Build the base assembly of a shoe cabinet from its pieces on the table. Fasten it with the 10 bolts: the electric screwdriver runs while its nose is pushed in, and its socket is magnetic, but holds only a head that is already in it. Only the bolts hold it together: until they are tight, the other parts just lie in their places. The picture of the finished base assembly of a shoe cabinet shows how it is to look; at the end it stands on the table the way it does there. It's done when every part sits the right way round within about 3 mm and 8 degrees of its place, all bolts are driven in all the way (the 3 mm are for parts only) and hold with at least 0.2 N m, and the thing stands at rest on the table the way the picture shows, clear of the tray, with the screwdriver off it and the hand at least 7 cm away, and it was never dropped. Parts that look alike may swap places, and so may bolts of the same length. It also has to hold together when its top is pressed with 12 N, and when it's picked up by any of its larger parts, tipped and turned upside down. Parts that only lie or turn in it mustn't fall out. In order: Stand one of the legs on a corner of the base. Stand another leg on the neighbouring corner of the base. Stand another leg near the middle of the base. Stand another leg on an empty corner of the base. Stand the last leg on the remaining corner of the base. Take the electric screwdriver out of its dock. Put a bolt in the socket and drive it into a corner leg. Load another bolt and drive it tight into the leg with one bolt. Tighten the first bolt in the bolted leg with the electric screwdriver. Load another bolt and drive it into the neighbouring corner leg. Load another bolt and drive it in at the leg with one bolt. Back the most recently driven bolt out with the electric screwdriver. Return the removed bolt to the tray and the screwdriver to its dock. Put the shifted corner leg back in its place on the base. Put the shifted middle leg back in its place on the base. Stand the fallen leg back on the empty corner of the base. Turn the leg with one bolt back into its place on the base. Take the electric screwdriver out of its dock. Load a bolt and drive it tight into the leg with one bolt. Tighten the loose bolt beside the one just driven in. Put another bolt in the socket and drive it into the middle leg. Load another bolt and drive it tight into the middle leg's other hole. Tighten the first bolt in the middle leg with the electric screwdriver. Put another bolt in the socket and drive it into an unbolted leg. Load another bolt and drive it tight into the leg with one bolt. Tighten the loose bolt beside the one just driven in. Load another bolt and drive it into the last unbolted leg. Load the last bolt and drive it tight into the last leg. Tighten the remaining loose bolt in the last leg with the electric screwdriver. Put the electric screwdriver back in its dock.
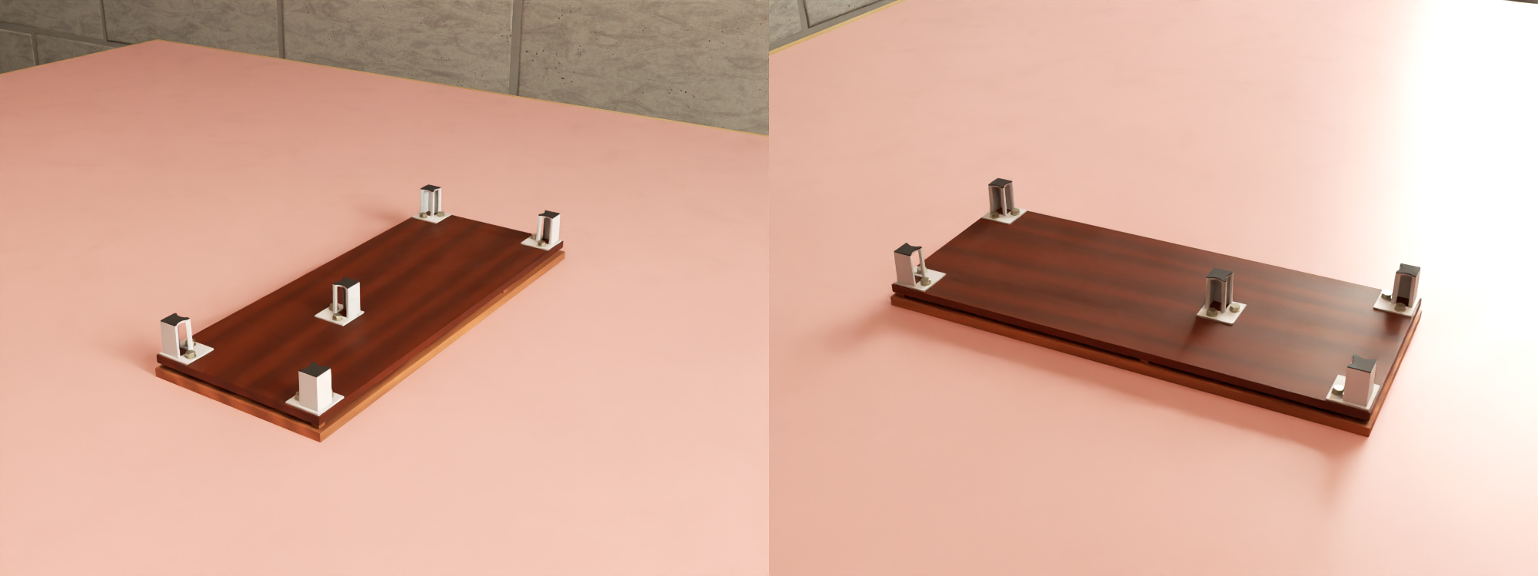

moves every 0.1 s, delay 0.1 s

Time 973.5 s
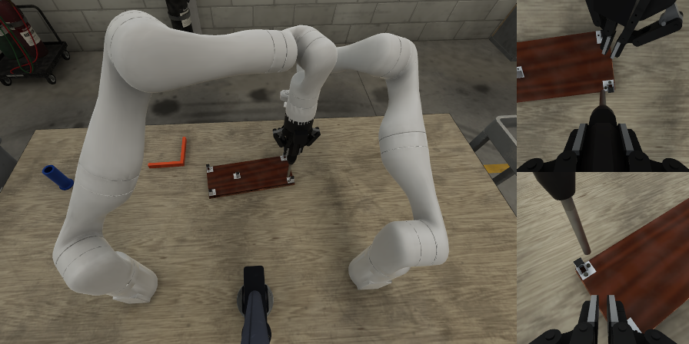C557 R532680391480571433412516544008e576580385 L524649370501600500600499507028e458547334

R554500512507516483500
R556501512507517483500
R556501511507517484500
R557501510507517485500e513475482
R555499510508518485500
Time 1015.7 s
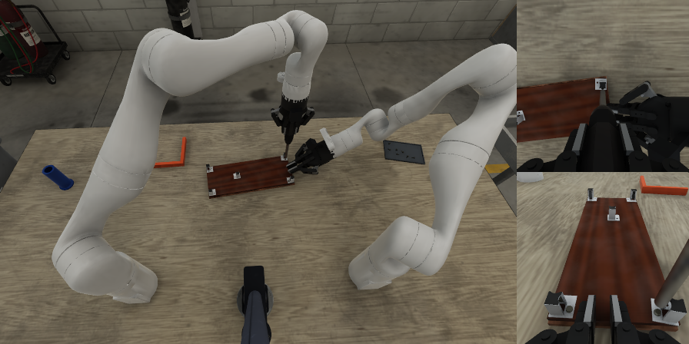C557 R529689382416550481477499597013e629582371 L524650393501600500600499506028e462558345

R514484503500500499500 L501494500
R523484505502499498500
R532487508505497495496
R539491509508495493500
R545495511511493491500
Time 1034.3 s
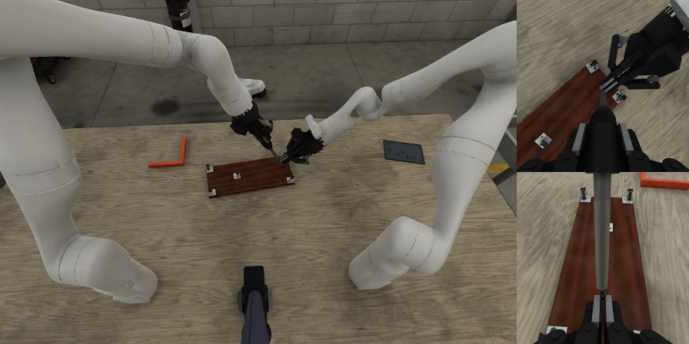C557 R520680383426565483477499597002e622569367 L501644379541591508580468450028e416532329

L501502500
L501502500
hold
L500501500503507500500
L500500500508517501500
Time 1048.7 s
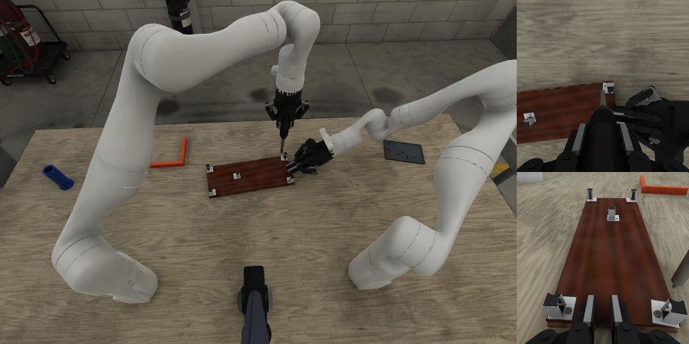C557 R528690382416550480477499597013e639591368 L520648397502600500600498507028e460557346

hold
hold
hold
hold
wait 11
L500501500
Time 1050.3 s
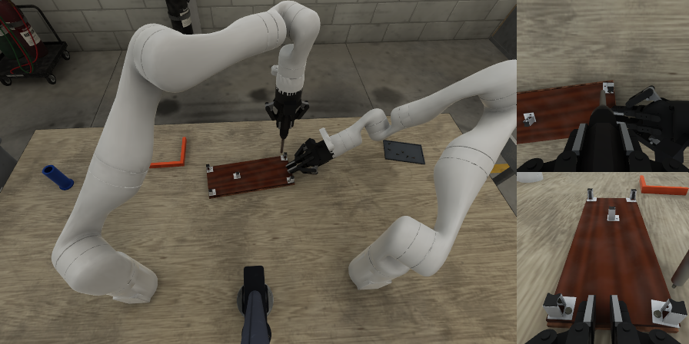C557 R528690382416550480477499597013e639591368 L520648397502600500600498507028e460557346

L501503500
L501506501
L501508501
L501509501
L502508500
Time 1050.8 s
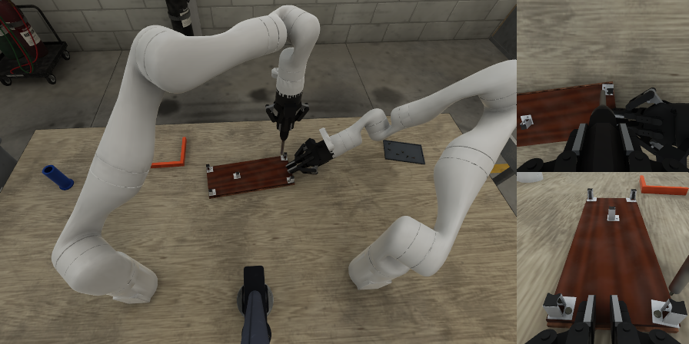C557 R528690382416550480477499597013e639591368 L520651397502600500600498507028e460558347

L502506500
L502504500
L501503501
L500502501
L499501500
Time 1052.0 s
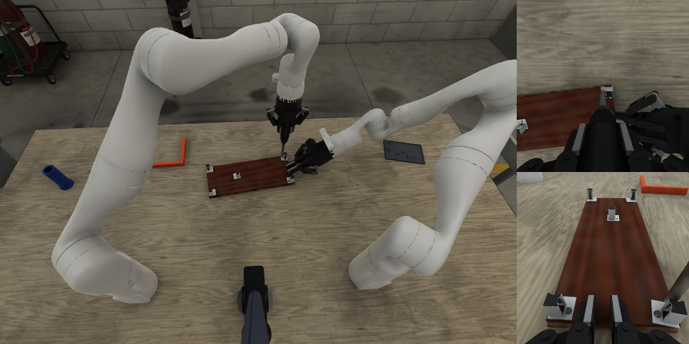C557 R528690382416550480477499597013e639591368 L521655397502600500600498507028e461560348

L500500501
hold
L499498501
L499499500
hold
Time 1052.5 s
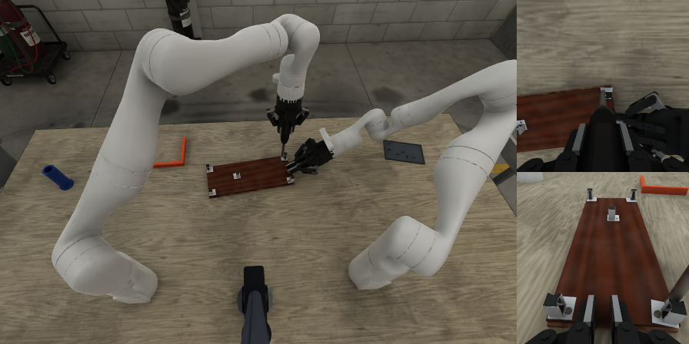C557 R528690382416550480477499597013e639591368 L521655397502600500600498507028e462560348

hold
L499499499
L498499498
L498500498
hold
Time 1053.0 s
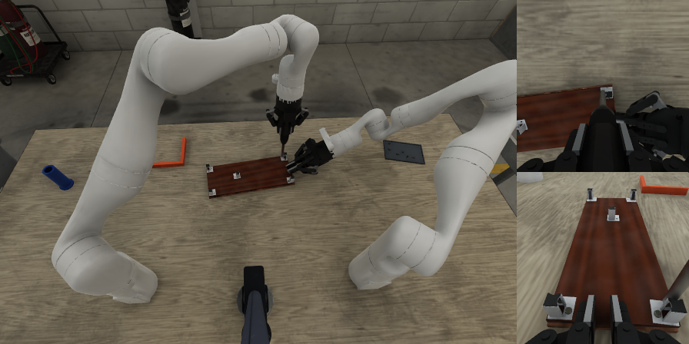C557 R528690382416550480477499597013e639591368 L520656397502600500600498507028e461559347

L500500500
L501500501
hold
hold
hold
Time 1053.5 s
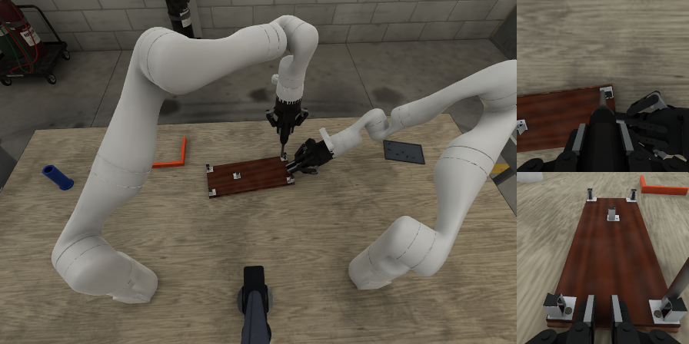C557 R528690382416550480477499597013e639591368 L521656397502600500600498507028e461559348

hold
hold
hold
L500499500500500501500
hold
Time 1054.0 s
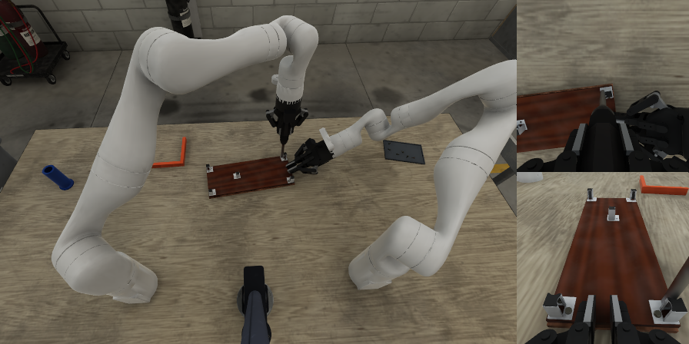C557 R528690382416550480477499597013e639591368 L521656397502600500600498507028e461559348

hold
hold
hold
hold
hold
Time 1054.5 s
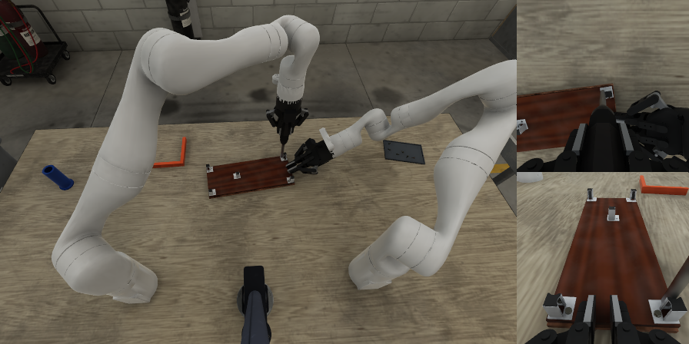C557 R528690382416550480477499597013e639591368 L521656397501600500600499507028e461560348

hold
hold
hold
hold
hold
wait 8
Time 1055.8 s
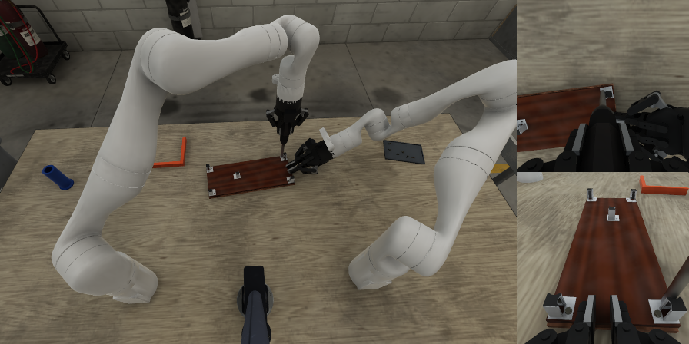C557 R528690382416550480477499597013e639591368 L521656397501600500600499507028e461560348

hold
L499502499
L499505499
L499507499
L499508500
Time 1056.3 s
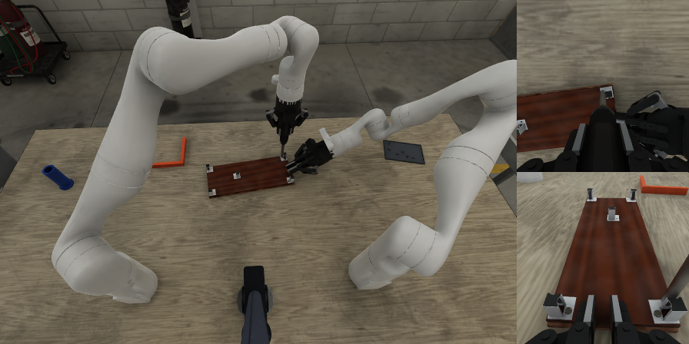C557 R528690382416550480477499597013e639591368 L521656397501600500600499507028e461559347

hold
L498507500
hold
L498506499
hold
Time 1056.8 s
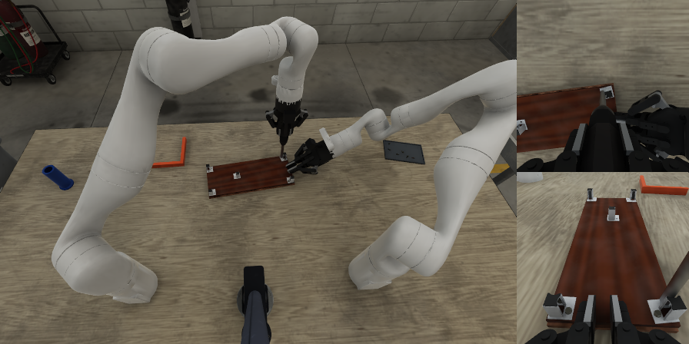C557 R528690382416550480477499597013e639591368 L520657396501600500600499507028e461559348

L500506500
hold
hold
L500506500
hold
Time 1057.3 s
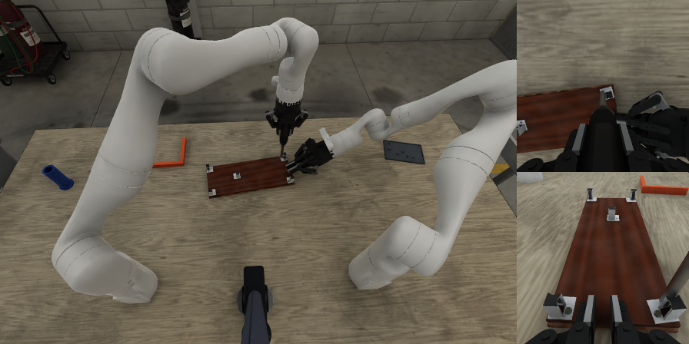C557 R528690382416550480477499597013e639591368 L520657396501600500600499507028e461560348

L499505501
L498504500
hold
hold
L499502498
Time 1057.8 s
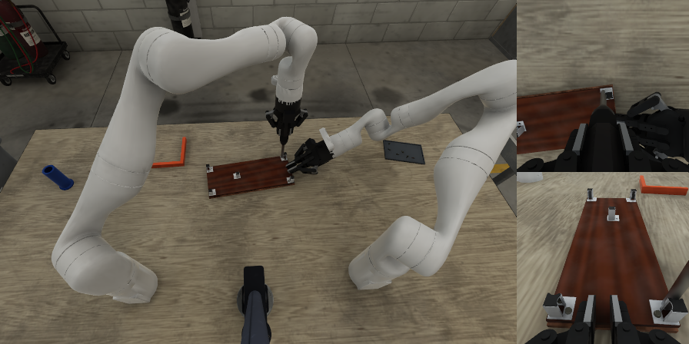C557 R528690382416550480477499597013e639591368 L520657397502600500600498507028e461559348

L500497499
L499497500
hold
hold
hold
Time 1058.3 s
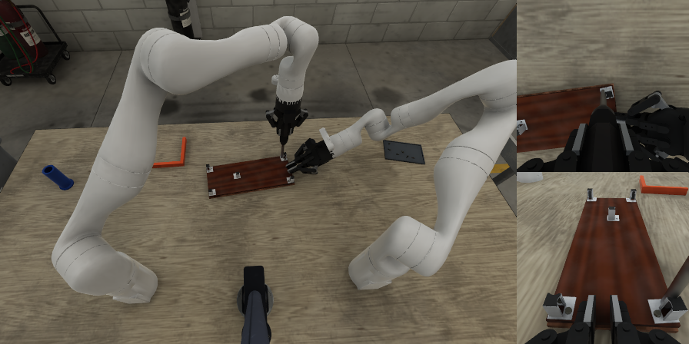C557 R528690382416550480477499597013e639591368 L520656397501600499600499506028e461560348

hold
hold
hold
hold
hold
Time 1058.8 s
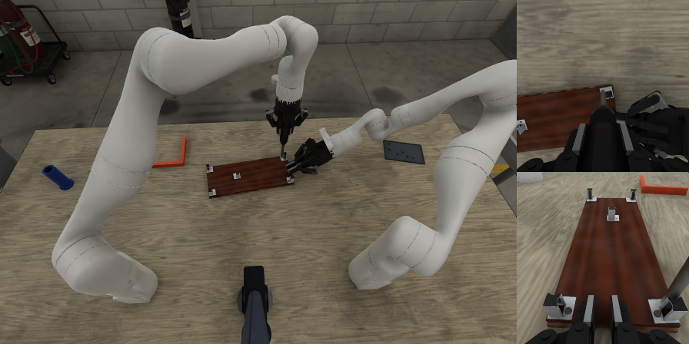C557 R528690382416550480477499597013e639591368 L520656397502600499600498507028e461560348

hold
hold
hold
hold
hold
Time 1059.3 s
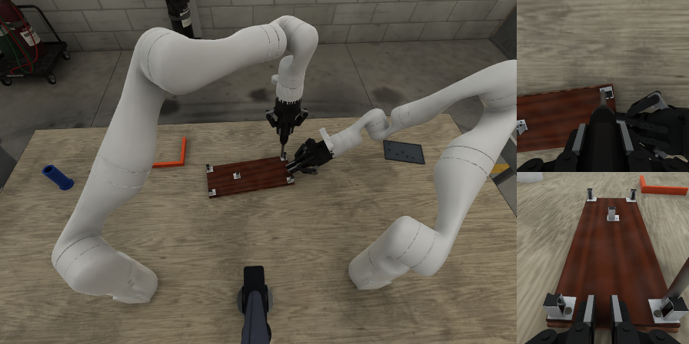C557 R528690382416550480477499597013e639591368 L520656397502600499600498507028e461560348

hold
hold
hold
hold
hold
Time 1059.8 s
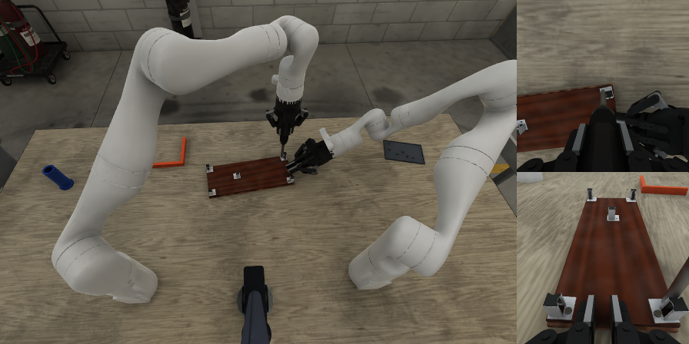C557 R528690382416550480477499597013e639591368 L520656397501600500600499507028e461560348

hold
hold
hold
hold
hold
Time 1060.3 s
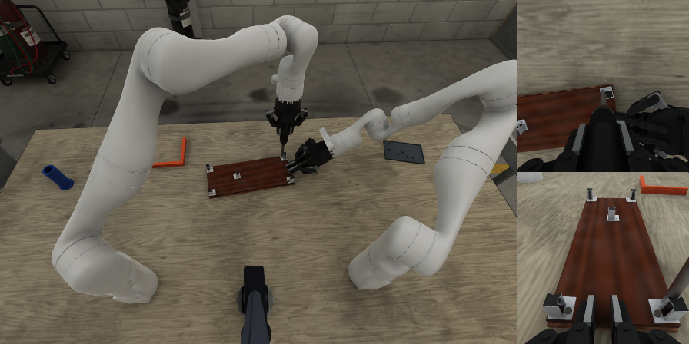C557 R528690382416550480477499597013e639591368 L520656397502600499600498507028e461560348

hold
hold
hold
hold
hold
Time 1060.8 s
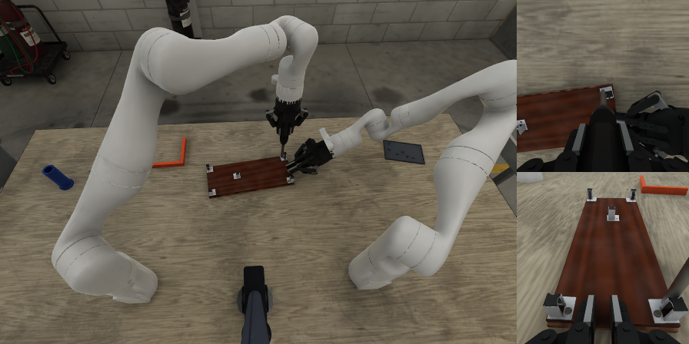C557 R528690382416550480477499597013e639591368 L520656397502600499600498507028e461560348

hold
hold
hold
hold
hold
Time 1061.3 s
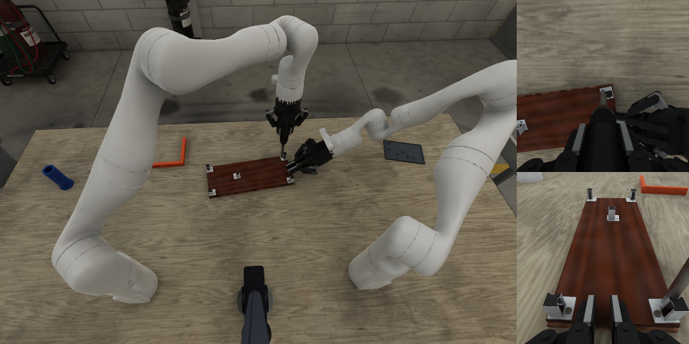C557 R528690382416550480477499597013e639591368 L520656397502600499600498507028e461560348

hold
hold
hold
hold
hold
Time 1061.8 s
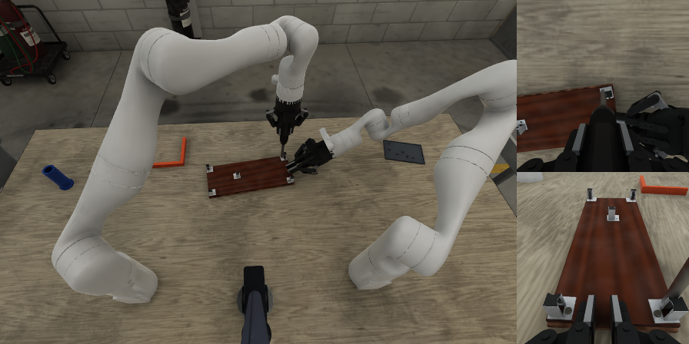C557 R528690382416550480477499597013e639591368 L520656397501600499600499507028e461560348

hold
hold
hold
hold
hold
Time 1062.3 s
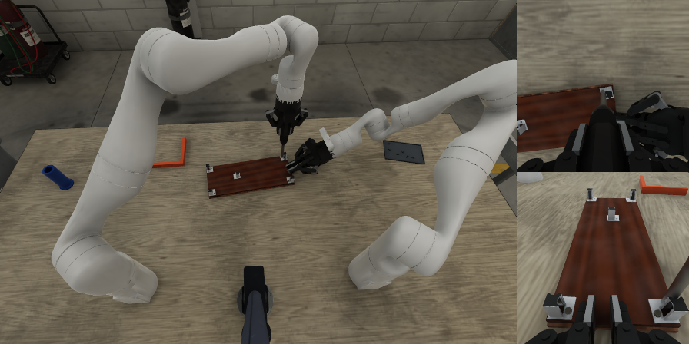C557 R528690382416550480477499597013e639591368 L520656397501600500600499507028e461560348

hold
hold
hold
hold
hold
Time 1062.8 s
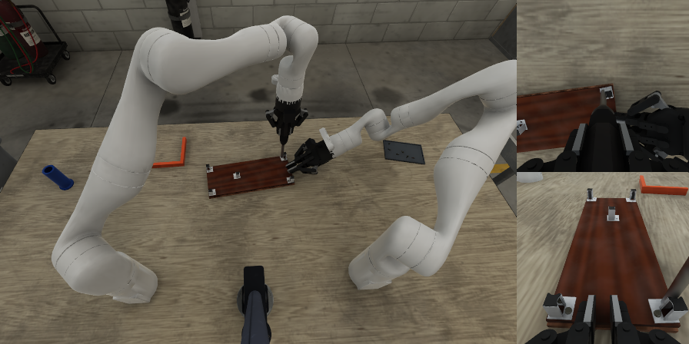C557 R528690382416550480477499597013e639591368 L520656397502600500600499507028e461560348

hold
hold
hold
hold
hold
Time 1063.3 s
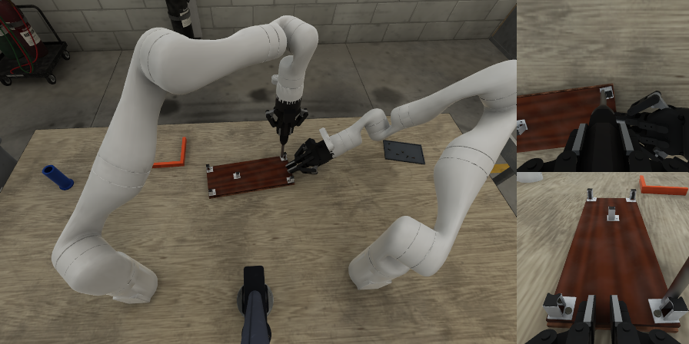C557 R528690382416550480477499597013e639591368 L520656397502600499600498507028e461560348

hold
L500499500501500501500
hold
hold
hold
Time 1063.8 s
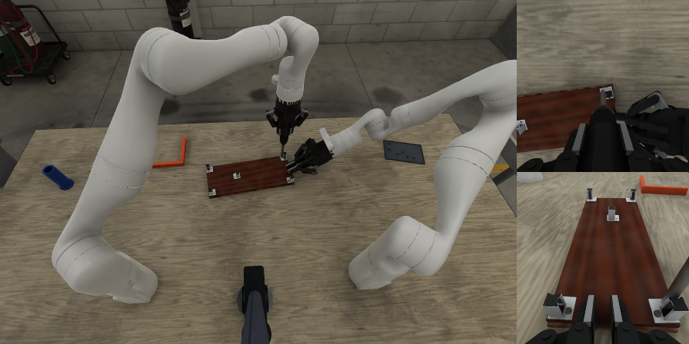C557 R528690382416550481477499597013e639591368 L520656397501600500600499507028e461559348

hold
hold
hold
hold
hold
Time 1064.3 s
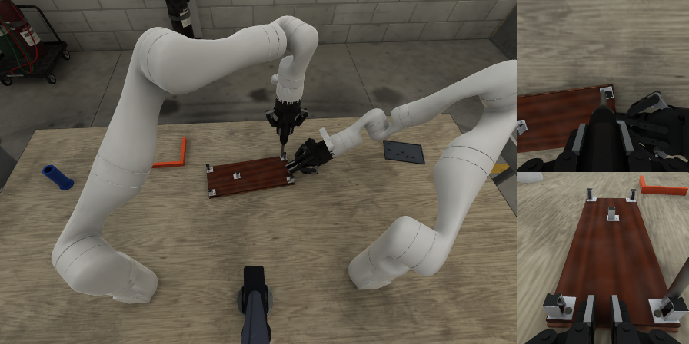C557 R528690382416550481477499597013e639591368 L520656397502600500600498507028e461559348

hold
hold
hold
hold
hold
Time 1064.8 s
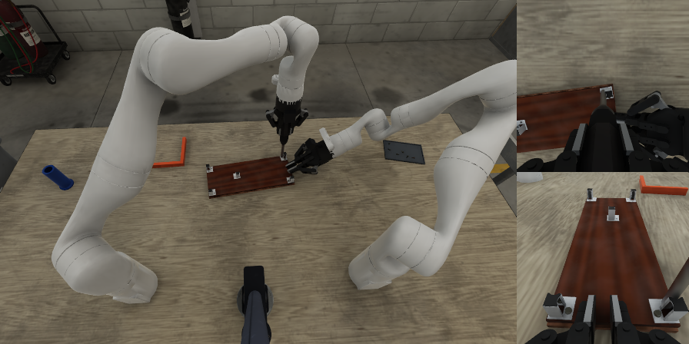C557 R528690382416550481477499597013e639591368 L520656397501600500600499507028e461559348

hold
hold
hold
hold
hold
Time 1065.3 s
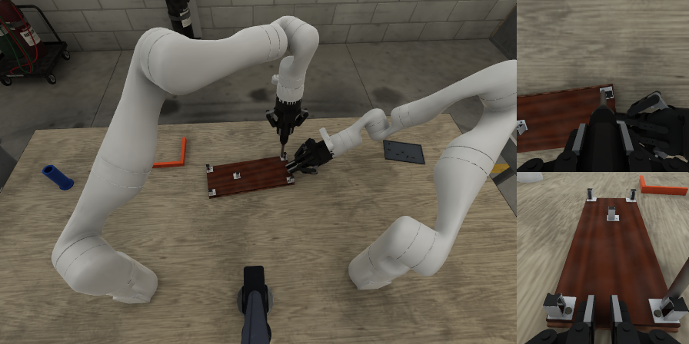C557 R528690382416550481477499597013e639591368 L521656397501600500600499507028e461559348

hold
hold
hold
hold
hold
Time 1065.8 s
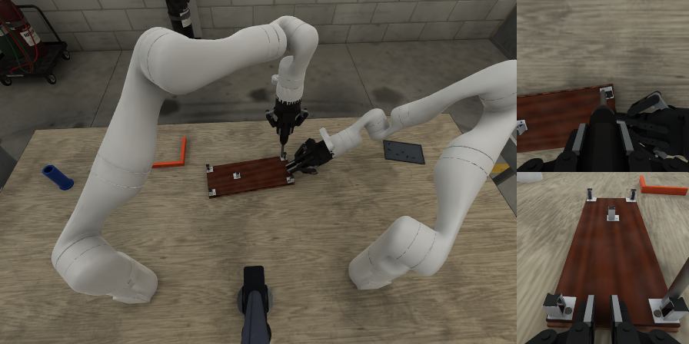C557 R528690382416550481477499597013e639591368 L520656397502600500600498507028e461559348

hold
hold
hold
hold
hold
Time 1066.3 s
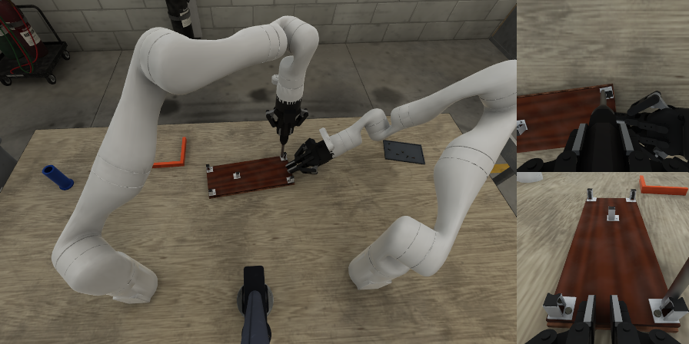C557 R528690382416550481477499597013e639591368 L520656397501600500600499507028e461559348

hold
hold
hold
hold
hold
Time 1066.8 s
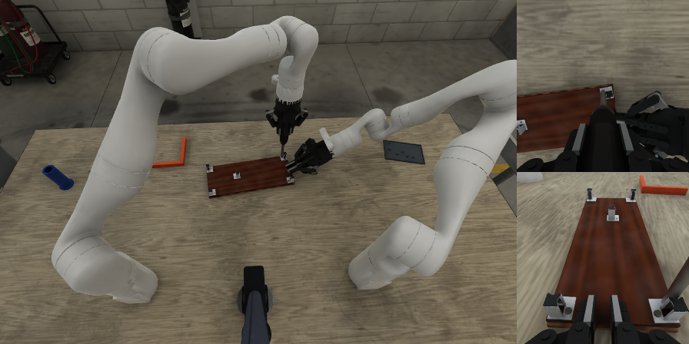C557 R528690382416550481477499597013e639591368 L520656397501600500600499507028e461559348

hold
hold
hold
hold
L500500500
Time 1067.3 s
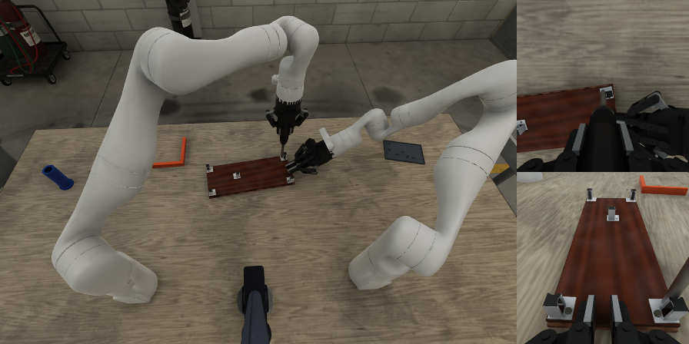C557 R528690382416550481477499597013e639591368 L520656397501600500600499507028e461559348

L499502499
L499505498
L499505499
L499506499
L499507499
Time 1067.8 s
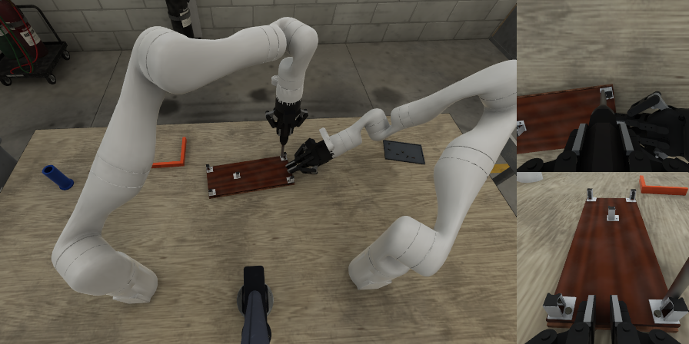C557 R528690382416550481477499597013e639591368 L521657397502600501600498507028e461559347

hold
hold
hold
L498506498
L498507499
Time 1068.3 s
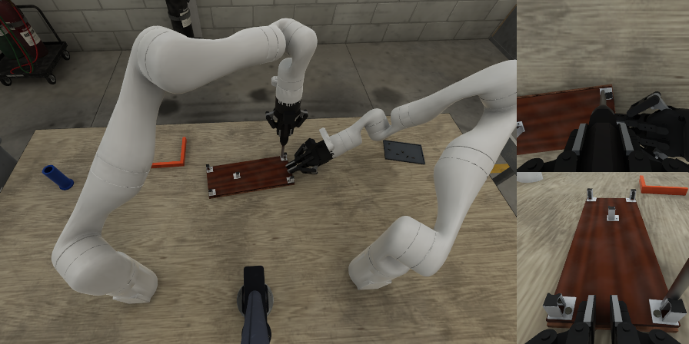C557 R528690382416550481477499597013e639591368 L521657396503600500600497507028e460559347

L498506499
hold
L498506500500500501500
hold
hold
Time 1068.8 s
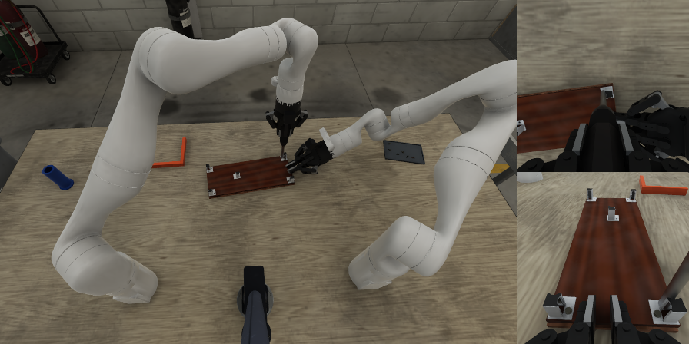C557 R528690382416550481477499597013e639591368 L520657397502600499600499507028e461560348

L499506500
hold
hold
hold
L499506500
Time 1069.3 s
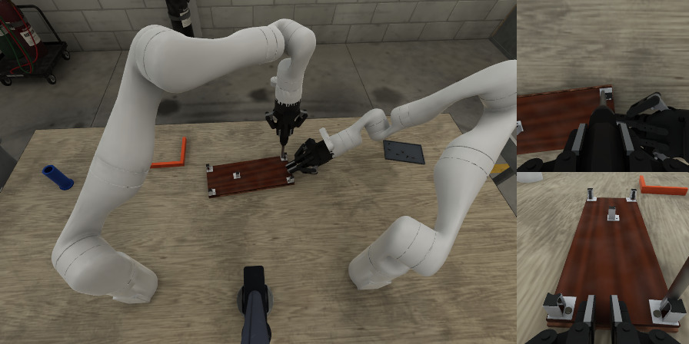C557 R528690382416550481477499597013e639591368 L520657397503600501600497508029e460558347

hold
hold
hold
L501506497
L500506497
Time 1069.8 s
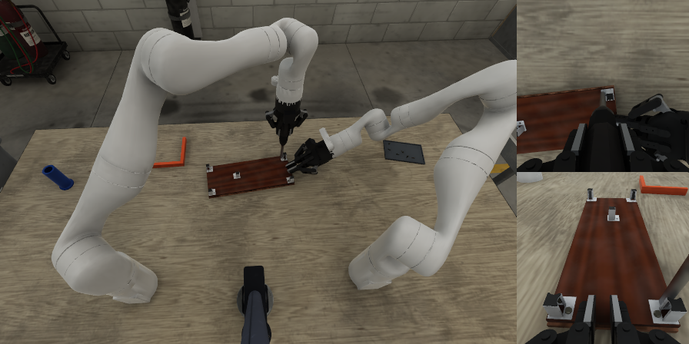C557 R528690382416550481477499597013e639591368 L520658397501600501600499508029e461560348

L499507498
hold
hold
L499507497
L500504497
